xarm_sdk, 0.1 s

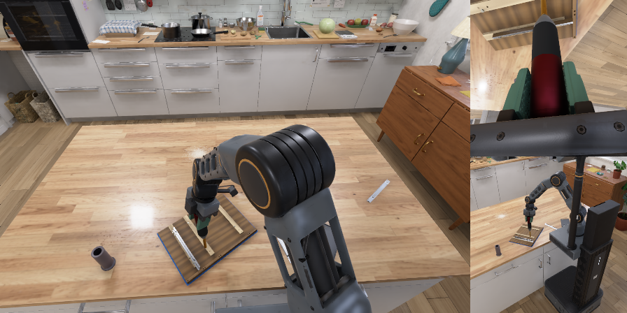R 415 246 207, -15 22 -96, -83 -56 0, 35. Base. Camera 22 161 829, 73 -5 -68, -7 -100 0
arm.set_servo_cartesian([415.0, 245.6, 207.4, 180.0, 15.5, -55.7])
arm.set_gripper_position(313)
base.move(0.0, 0.0, 0.0)

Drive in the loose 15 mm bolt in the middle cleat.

arm.set_servo_cartesian([414.9, 244.7, 204.3, 179.9, 15.4, -55.8])
arm.set_gripper_position(0)
